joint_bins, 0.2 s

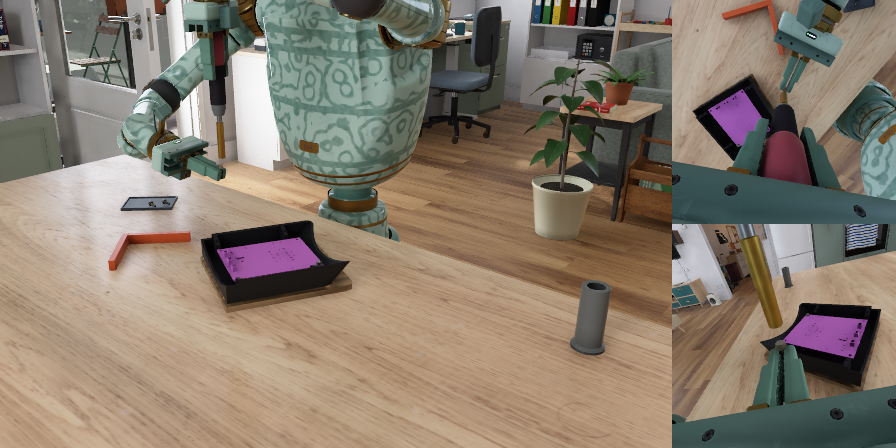R joints 52 29 -63 89 -72 59 -96, 447 36 900, -17 96 -23, 98 17 0, 4. L joints 112 20 -81 99 -121 126 -33, 445 50 1094, 1 0 -100, -94 -34 0, 34. Torso joints 292. Base. Camera 1222 1035 1284, -69 -62 -37, -66 75 0

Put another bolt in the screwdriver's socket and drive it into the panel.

128 128 128 128 128 128 128 0 128 128 128 128 128 128 128 56 128 128 128 128
